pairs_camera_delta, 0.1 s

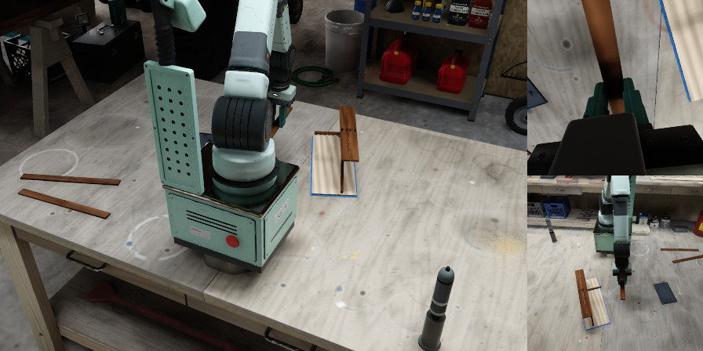R 41 -166 1713, -2 78 63, 92 26 -28, 23. Camera 1003, -1 -81 -58

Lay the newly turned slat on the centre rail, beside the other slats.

position x=+56 y=-16 z=-10 rotation rx=+0.0 ry=-5.7 rz=-6.6 grip=-23
